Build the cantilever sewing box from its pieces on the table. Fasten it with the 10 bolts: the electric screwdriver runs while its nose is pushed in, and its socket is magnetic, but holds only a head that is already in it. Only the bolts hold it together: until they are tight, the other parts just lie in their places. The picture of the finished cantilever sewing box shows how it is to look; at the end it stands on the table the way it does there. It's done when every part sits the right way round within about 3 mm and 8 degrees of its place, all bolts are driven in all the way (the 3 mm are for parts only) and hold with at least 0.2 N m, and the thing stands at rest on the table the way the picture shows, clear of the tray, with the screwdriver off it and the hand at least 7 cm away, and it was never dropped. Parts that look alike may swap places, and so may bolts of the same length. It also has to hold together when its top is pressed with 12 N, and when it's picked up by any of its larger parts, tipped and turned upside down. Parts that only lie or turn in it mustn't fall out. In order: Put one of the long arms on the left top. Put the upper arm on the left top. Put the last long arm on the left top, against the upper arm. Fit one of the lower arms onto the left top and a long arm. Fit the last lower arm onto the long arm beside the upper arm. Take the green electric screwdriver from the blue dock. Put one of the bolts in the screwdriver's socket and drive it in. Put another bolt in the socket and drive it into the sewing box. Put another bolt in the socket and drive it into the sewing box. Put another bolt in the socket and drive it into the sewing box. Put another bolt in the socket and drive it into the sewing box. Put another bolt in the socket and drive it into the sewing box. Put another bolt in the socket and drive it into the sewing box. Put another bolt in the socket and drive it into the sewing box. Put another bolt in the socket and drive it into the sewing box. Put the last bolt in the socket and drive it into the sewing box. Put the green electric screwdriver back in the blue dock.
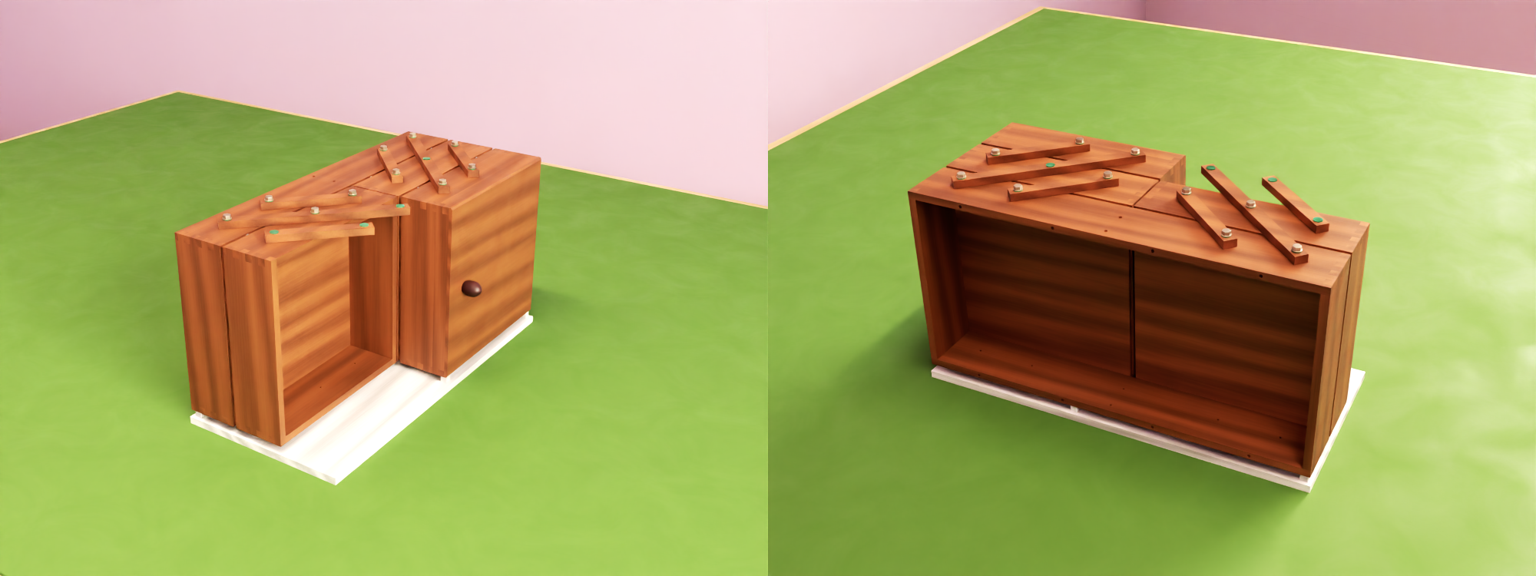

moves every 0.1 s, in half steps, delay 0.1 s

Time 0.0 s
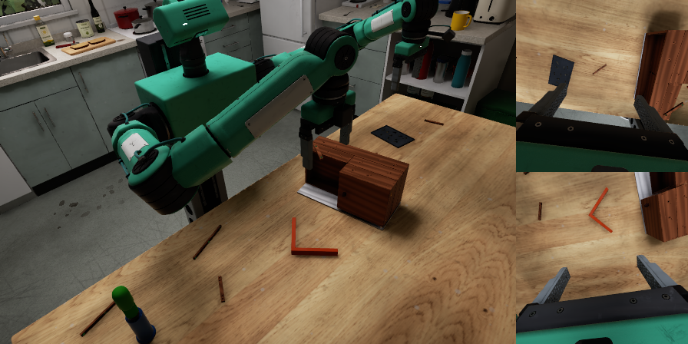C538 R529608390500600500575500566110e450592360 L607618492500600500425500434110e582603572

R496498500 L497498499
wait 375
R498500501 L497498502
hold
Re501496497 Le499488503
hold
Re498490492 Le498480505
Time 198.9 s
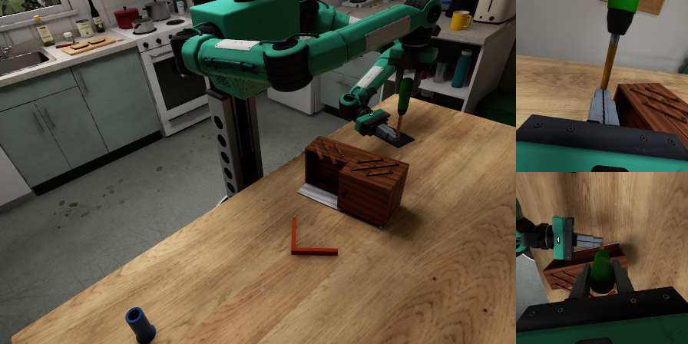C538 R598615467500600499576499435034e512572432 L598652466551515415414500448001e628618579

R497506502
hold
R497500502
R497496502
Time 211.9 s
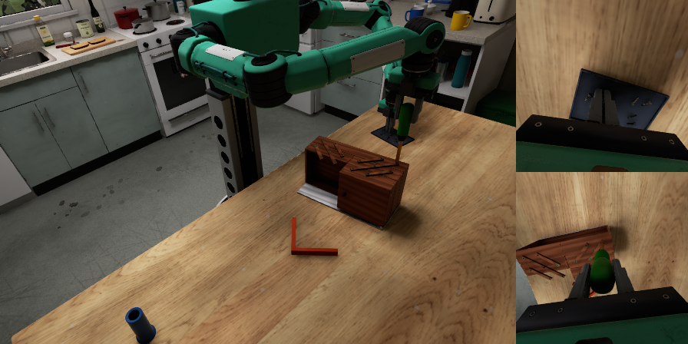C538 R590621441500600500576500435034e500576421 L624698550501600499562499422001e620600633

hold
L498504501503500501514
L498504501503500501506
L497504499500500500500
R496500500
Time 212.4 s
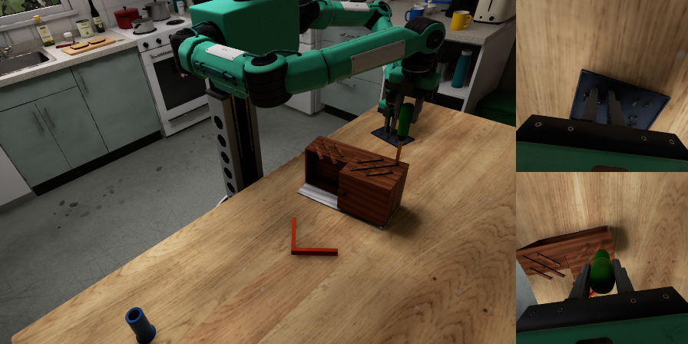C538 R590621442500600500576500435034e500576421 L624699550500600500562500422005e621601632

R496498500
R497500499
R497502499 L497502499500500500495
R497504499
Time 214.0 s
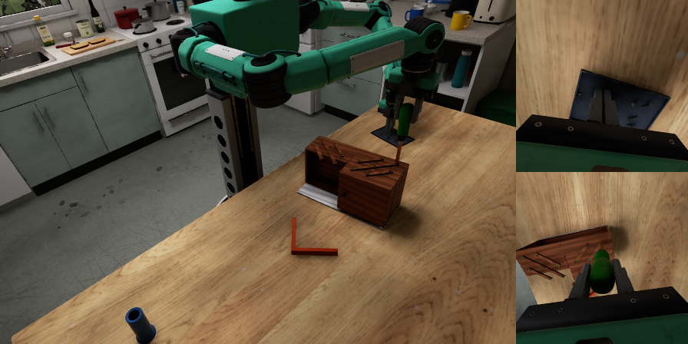C538 R590621442501600500576499435034e499576421 L624699550500600500562500422001e621601632

hold
hold
R496496500
hold
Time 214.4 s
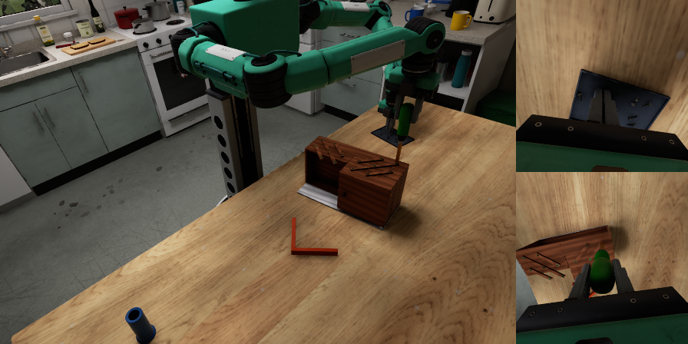C538 R590621441500600500576500435034e499576421 L624699550500600500562500422001e621601632

hold
hold
hold
hold
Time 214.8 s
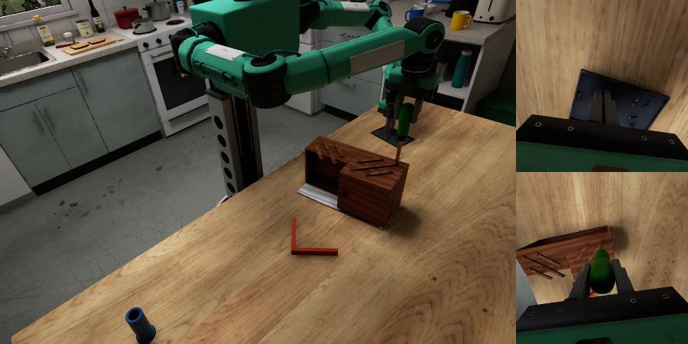C538 R590621441500600500576500435034e499576421 L624699550500600500562500422001e621601632

hold
hold
hold
hold
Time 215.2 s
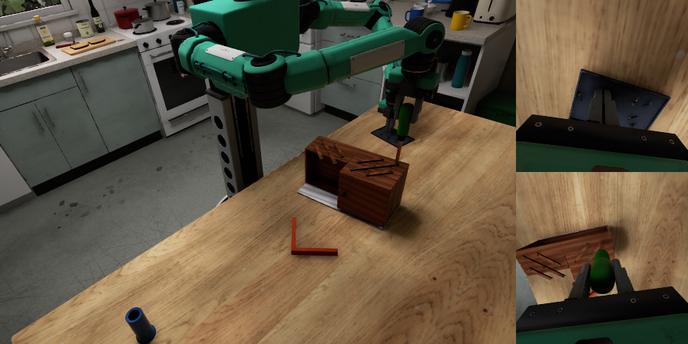C538 R590621441500600500576500435034e499576421 L624699550500600500562500422001e621601632

hold
hold
hold
hold
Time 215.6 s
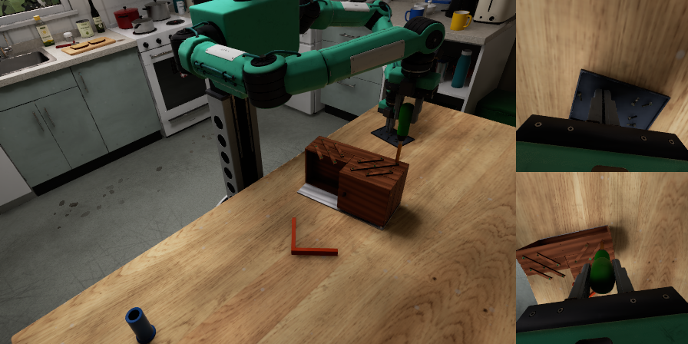C538 R590621441500600500576500435034e499576421 L624699550500600500562500422001e621601632

hold
hold
hold
hold
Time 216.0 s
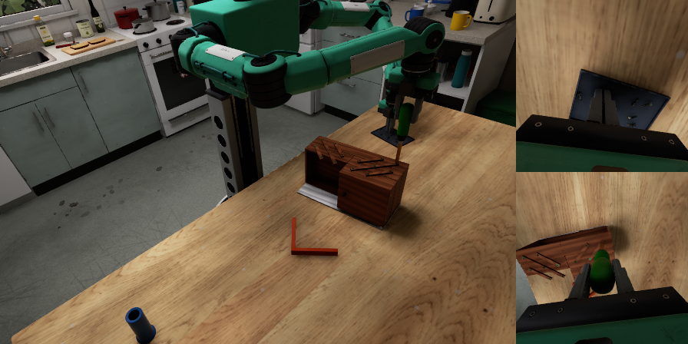C538 R590621441500600500576500435034e499576421 L624699550500600500562500422001e621601632

hold
hold
hold
hold
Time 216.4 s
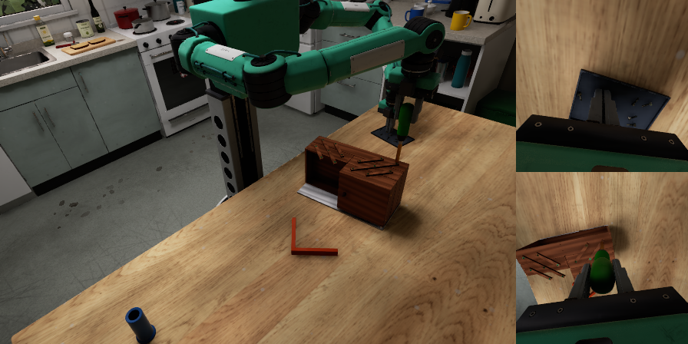C538 R590621441500600500576500435034e499576421 L624699550500600500562500422001e621601632

hold
hold
hold
hold
hold
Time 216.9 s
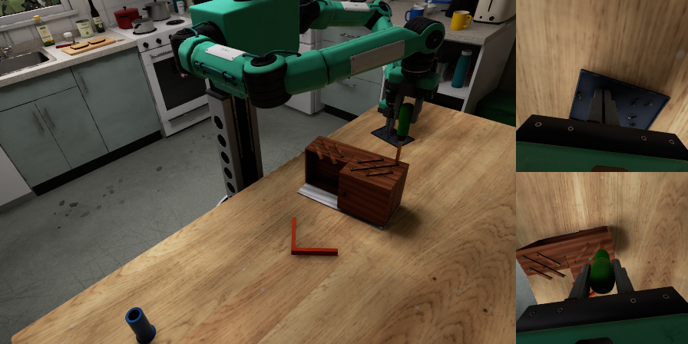C538 R590621441500600500576500435034e499576421 L624699550500600500562500422001e621601632

hold
hold
hold
hold
hold
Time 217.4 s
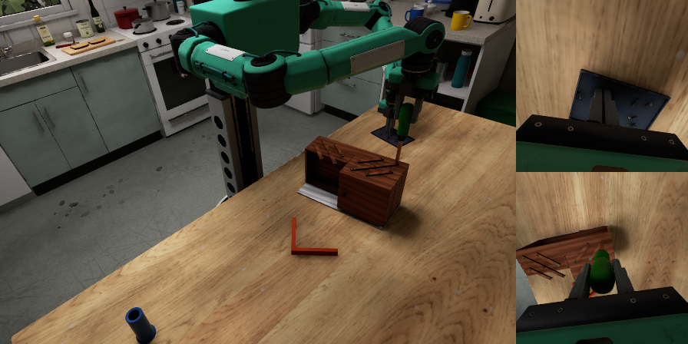C538 R590621441500600500576500435034e499576421 L624699550500600500562500422001e621601632

hold
hold
hold
L497498499
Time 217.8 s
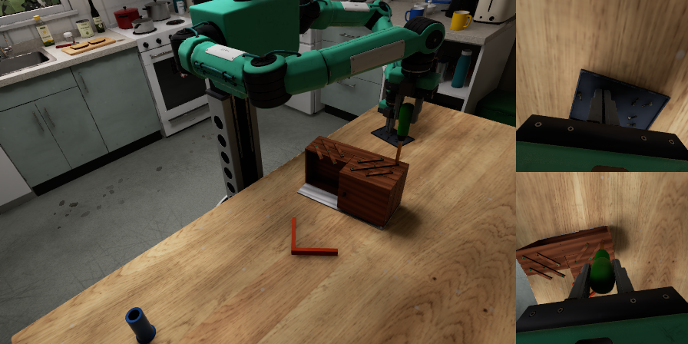C538 R590621441500600500576500435034e499576421 L624699550500600500562500422001e621601632

R498502501 L498490501
R498506501 L496476498498500501500
R497508502 L490456483495502507500
R497508502 L482446464493504516500
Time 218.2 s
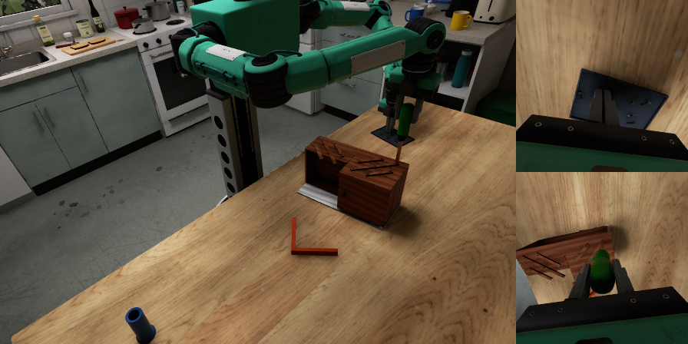C538 R590621442500600500576500435034e499576421 L624697549500600499562500422001e620600633

R496508500 L479450443488504523500
R497508499 L476460429482504529500
L475464424481506531500
L473464423481508531500
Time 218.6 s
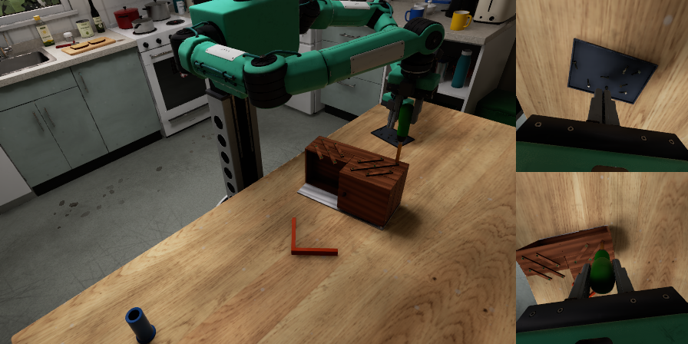C538 R590621442500600500576499435034e499576421 L620687538484598491560502420001e622600630

L471466424481506531500
L469466425481506531500
L471466424481506531500
L474464425483506530500e513526449
